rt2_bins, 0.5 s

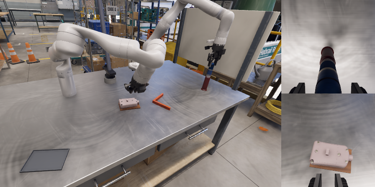R 474 -44 172, -60 8 -80, 13 99 0, 19. L 468 639 226, 0 1 -100, 0 100 1, 63. Camera 1053 -381 554, -71 47 -52, 52 85 6

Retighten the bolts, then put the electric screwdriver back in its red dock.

0 128 128 128 128 128 128 200 130 128 165 128 128 128 68
